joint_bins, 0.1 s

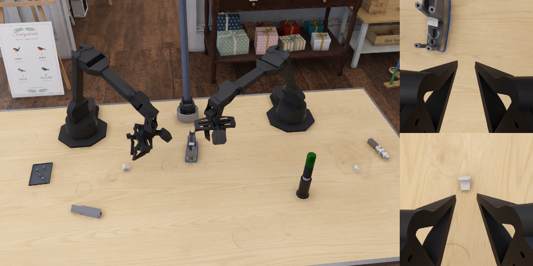R joints 56 15 107 -19 76 -39, 299 -235 58, 10 -42 -90, -98 -21 -1, 32. L joints 53 27 70 8 89 55, 314 78 127, -18 0 -98, -3 100 1, 26. Camera 1480 -94 1152, -76 8 -64, 10 99 0

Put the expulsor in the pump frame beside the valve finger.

126 129 132 127 122 128 123 128 128 128 128 128 128 102
